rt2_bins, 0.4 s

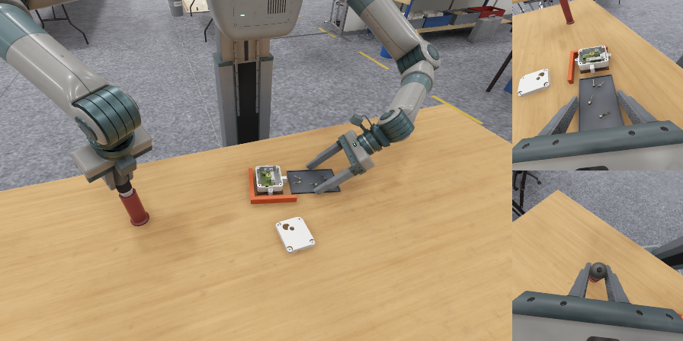R 484 -476 152, -44 -24 -86, -49 87 1, 33. L 509 40 19, -18 -70 -69, -97 25 0, 95. Base. Camera 994 -313 589, -69 23 -69, 32 95 0

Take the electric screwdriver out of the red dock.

0 128 128 128 128 128 128 210 125 114 127 128 128 128 84 128 128 128
